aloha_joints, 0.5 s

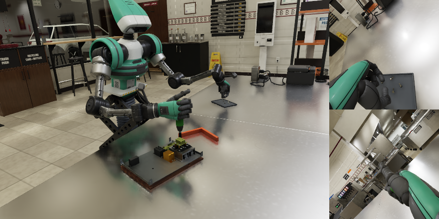R joints 21 33 9 85 114 -34 7, 635 -338 204, 49 87 3, 86 -49 12, 0, tips 66 95 80, 22 46 77, 5 44 76, -11 41 75, -29 45 75. L joints 45 5 -14 78 -27 -112 84, 580 275 37, 0 -1 -100, -7 -100 1, 4, tips 17 -33 106, 18 -62 108, 6 -43 74, -10 -40 66, -21 -39 59. Torso joints 208. Base. Camera 1034 -1159 484, -51 80 -32, 85 52 -6
[0.779, 0.085, -0.239, 1.363, -0.470, -1.958, 1.469, 0.05, 0.017, -0.033, 0.106, 0.018, -0.062, 0.108, 0.006, -0.043, 0.074, -0.010, -0.040, 0.066, -0.021, -0.039, 0.059, 0.362, 0.570, 0.156, 1.479, 1.989, -0.593, 0.122, 0.00, 0.066, 0.095, 0.080, 0.022, 0.046, 0.077, 0.005, 0.044, 0.076, -0.011, 0.041, 0.075, -0.029, 0.045, 0.075, 0.208, 0.000, 0.000, 0.000]

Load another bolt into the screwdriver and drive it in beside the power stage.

[0.783, 0.083, -0.240, 1.357, -0.470, -1.958, 1.470, 0.04, 0.017, -0.033, 0.106, 0.018, -0.062, 0.108, 0.006, -0.043, 0.074, -0.010, -0.040, 0.066, -0.021, -0.039, 0.058, 0.361, 0.550, 0.162, 1.462, 2.000, -0.603, 0.104, 0.00, 0.064, 0.095, 0.080, 0.022, 0.046, 0.074, 0.005, 0.045, 0.073, -0.012, 0.042, 0.072, -0.029, 0.045, 0.074, 0.208, 0.000, 0.000, 0.000]
